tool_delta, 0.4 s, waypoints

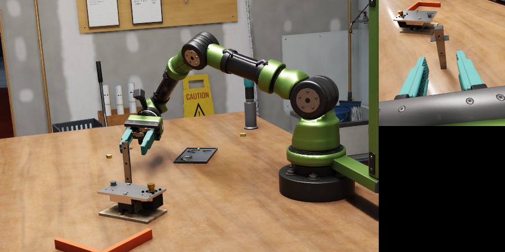R -169 374 1473, -24 32 -91, -97 -8 23, 46. Camera 455, -1 22 98, 100 7 0

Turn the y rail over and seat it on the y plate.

R475497554498508510500
